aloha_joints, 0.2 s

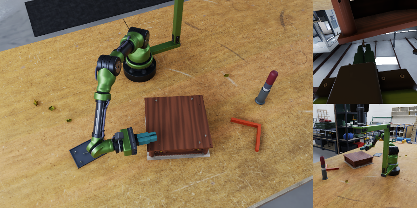R joints 43 64 7 69 13 135 -7, 453 -125 128, 17 98 -4, -99 17 0, 6. Camera 943 -341 1097, -53 24 -81, 41 91 1
[0.751, 1.119, 0.116, 1.202, 0.219, 2.358, -0.114, 0.06]

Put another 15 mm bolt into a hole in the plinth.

[0.726, 1.147, 0.109, 1.149, 0.245, 2.357, -0.088, 0.00]
